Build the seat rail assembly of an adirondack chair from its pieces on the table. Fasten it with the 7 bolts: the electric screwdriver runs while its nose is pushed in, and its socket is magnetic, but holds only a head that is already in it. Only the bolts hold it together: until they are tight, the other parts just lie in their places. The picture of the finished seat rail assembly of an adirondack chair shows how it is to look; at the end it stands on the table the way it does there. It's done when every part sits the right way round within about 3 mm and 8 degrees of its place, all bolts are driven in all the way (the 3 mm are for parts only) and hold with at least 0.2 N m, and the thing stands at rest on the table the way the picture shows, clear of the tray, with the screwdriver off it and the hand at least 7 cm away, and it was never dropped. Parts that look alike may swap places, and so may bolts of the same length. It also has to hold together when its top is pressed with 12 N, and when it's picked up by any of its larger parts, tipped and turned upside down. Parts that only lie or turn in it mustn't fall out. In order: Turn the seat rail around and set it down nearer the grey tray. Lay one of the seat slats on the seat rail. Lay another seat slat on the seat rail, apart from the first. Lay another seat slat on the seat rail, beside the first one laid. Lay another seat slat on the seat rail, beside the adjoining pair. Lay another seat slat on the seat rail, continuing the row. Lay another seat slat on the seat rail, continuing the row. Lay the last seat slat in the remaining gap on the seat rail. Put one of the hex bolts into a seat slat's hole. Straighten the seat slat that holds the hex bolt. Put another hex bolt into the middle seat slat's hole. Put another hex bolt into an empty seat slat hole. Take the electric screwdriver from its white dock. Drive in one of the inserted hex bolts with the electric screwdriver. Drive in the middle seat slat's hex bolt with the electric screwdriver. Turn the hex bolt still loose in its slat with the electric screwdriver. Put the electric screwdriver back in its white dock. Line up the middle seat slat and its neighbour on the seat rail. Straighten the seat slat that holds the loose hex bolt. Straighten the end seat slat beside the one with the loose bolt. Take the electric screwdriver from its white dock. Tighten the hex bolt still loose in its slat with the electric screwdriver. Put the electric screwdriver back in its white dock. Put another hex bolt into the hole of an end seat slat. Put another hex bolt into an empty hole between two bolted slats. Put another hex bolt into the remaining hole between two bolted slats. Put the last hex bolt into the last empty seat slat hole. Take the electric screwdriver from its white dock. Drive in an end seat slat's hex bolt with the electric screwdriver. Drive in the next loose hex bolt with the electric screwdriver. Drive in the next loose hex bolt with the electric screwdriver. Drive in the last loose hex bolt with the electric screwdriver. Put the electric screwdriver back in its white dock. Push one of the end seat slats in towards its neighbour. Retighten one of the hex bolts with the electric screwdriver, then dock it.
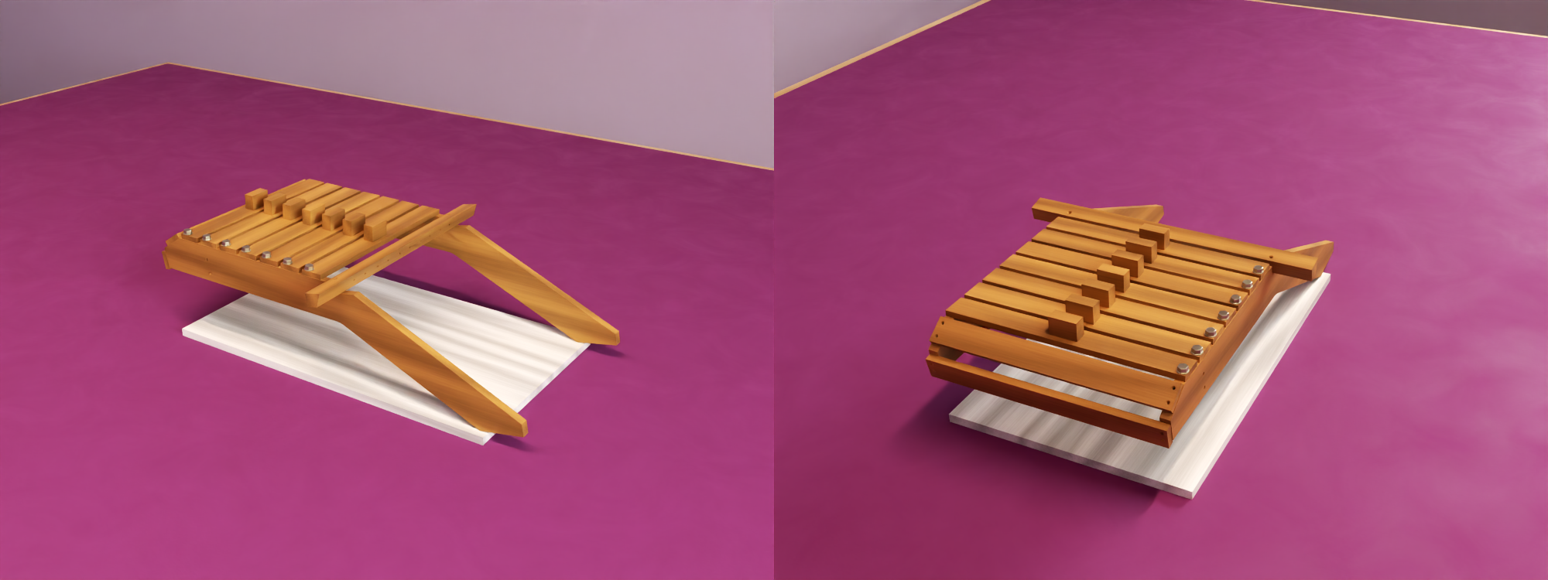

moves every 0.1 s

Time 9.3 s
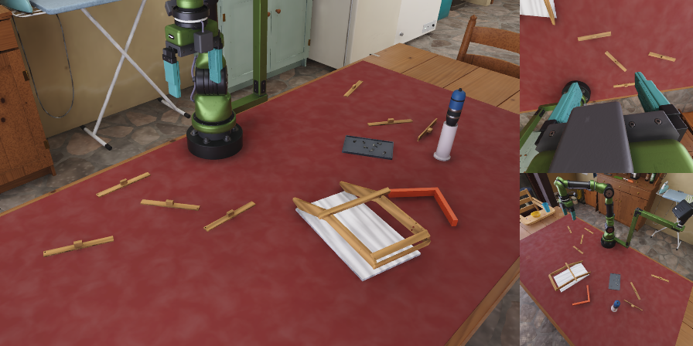C535 R468604473499600499428499431094e468559550

hold
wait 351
R503501500500499500500
R508502499500497500500
R517506498500494500500
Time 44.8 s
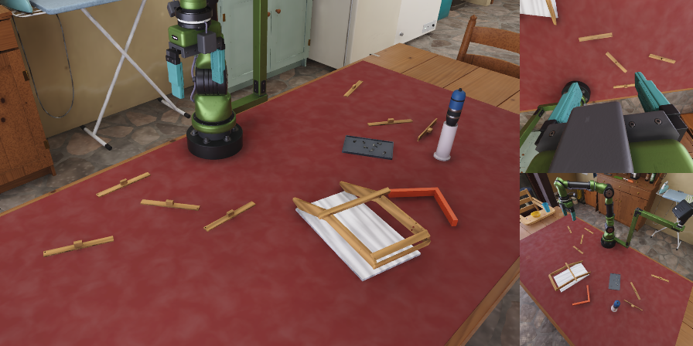C535 R470605473499600499430499429094e468559550

R526510496500490500460
R535515495500486500460
R541518494500484500460
R544521495500483500460
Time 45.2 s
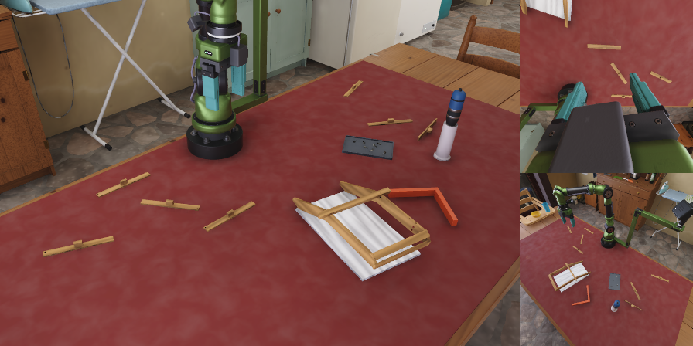C535 R486611470499600499446499416070e470559547

R544523496500483500460
R543524497500482499473
R541525496500482499500
R541527494500482500500
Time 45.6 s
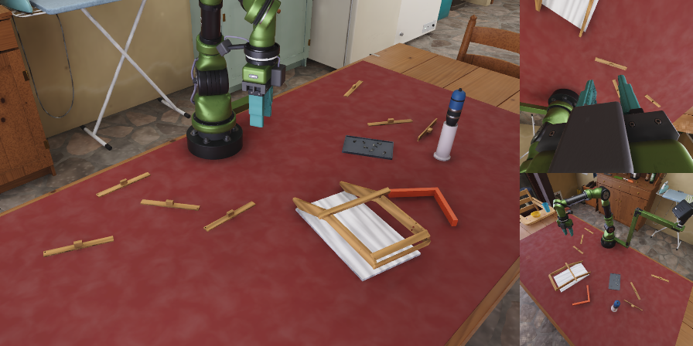C535 R504622468499600500470500405036e473560540

R543530493500482500500
R543531493499482499500
R541532493499483499500
R541531493500483500500
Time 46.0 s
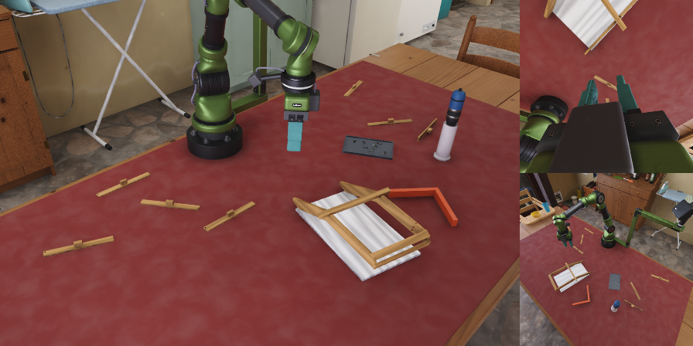C535 R522636465500600499495499400036e478564530

R541530493500482500500
R541528494499482499500
R541528495499482499500
R541528496500482500500
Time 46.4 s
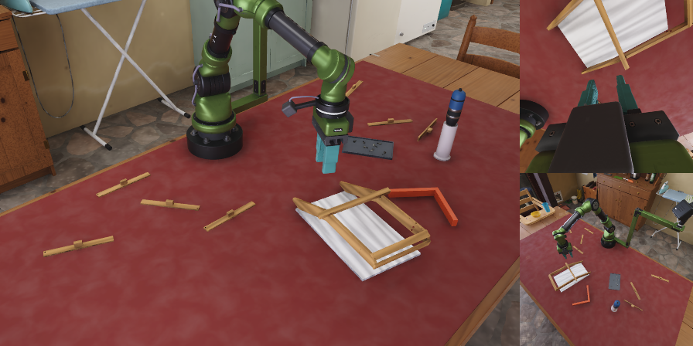C535 R540648463500600499522499403036e487571519

R540529496500483500500
R538527497500484499500
R533523496499486499500
R526518496499489499500
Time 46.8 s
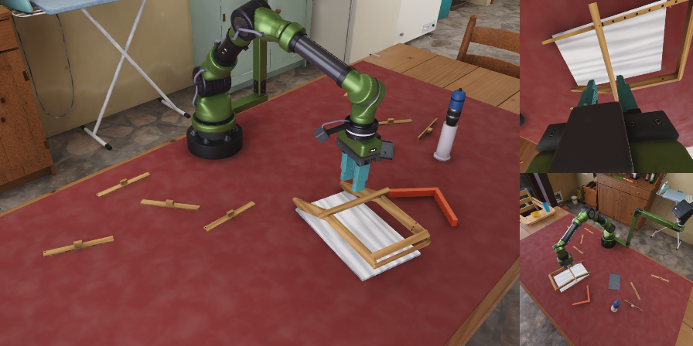C535 R554658462500600500542500409036e497580511

R517512497500493500500
R509506499500496500500
hold
hold
R500500500
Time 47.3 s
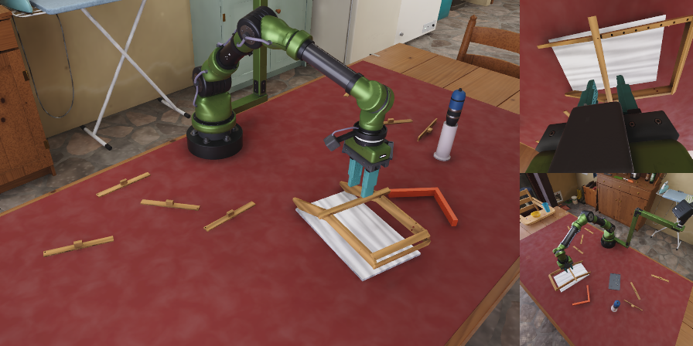C535 R559661461500600499548499412036e501584509

hold
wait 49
R499504500
R499508499
R498515499
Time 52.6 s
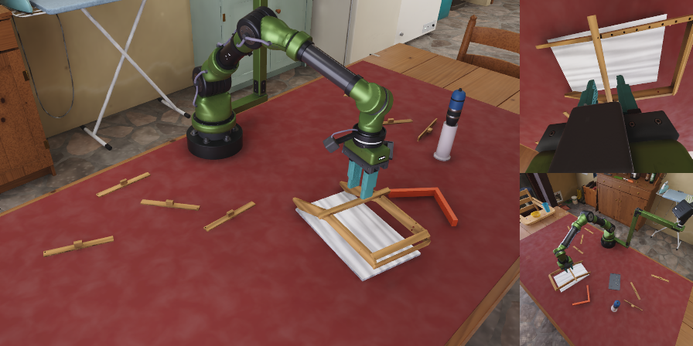C535 R559663461500600499548499412036e501584508

R498520500500501500500
R498520501
R498518501
R498514501
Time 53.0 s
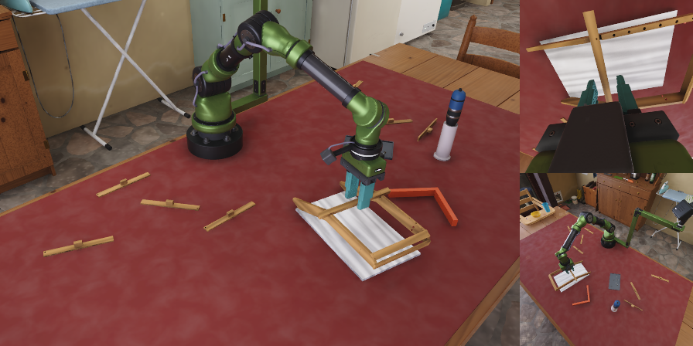C535 R558670461500600499547499412036e501586507

R499509501
hold
R500501500
R500500500500500500464
hold
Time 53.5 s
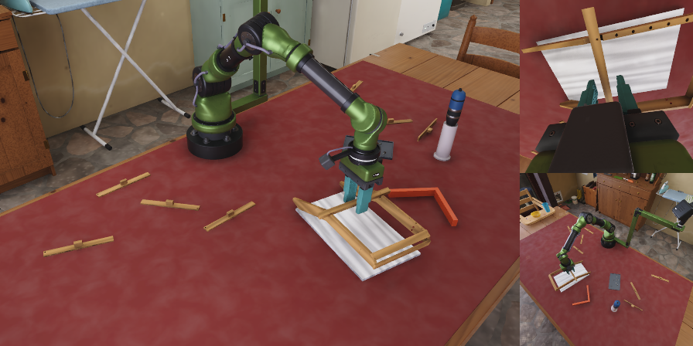C535 R558673461500600499547499412036e501586506

hold
hold
hold
hold
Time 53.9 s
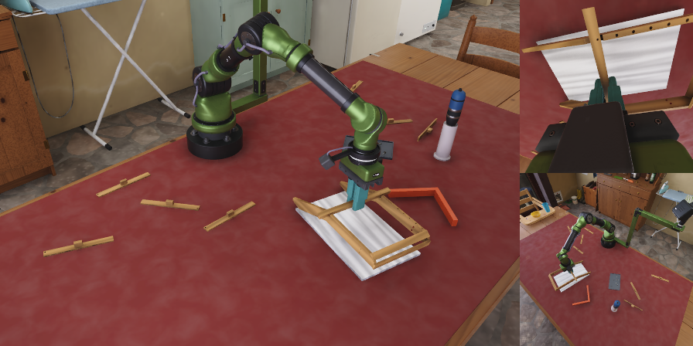C535 R558673461500600499547499412011e501586506

hold
hold
R500500500
hold
R500500500500500500500
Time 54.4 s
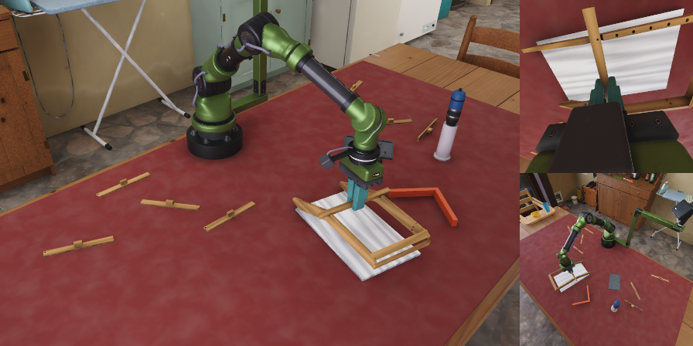C535 R558673461500600499548499412010e501586506

hold
hold
hold
hold
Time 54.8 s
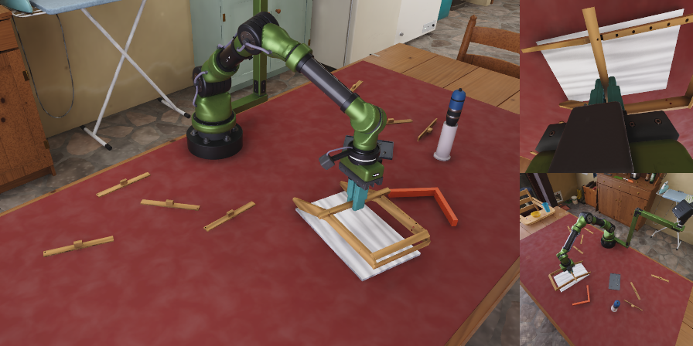C535 R558673461500600499548499412010e501586506

hold
hold
hold
hold
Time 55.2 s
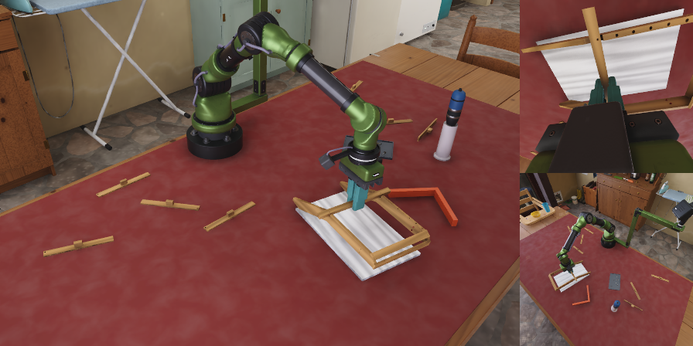C535 R558673461500600499547499412010e501586506

R499498499
R499495499
R500491500
R501488501
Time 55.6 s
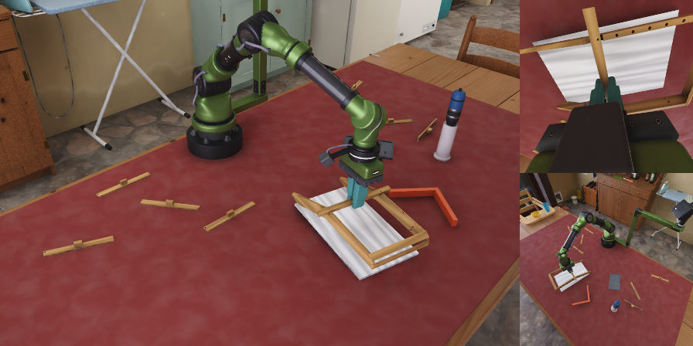C535 R557672461500600499547499412009e501586507

R500486502500502500500
R499487503500506500500
R499491505501515500500
R500495509501524500500
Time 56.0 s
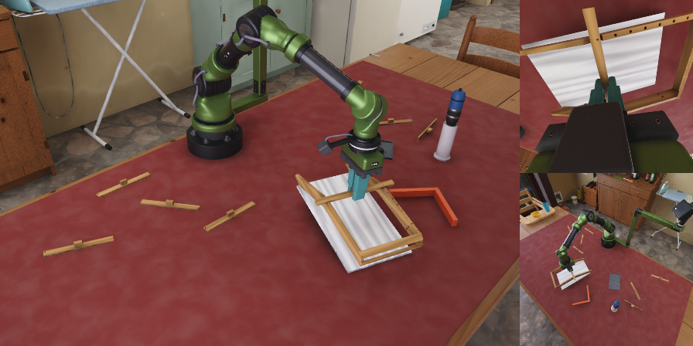C535 R557666463500600499533499405010e500583509

R500498511500529500500
R500499512500531500500
R499499511500532500500
R499499512500532500500
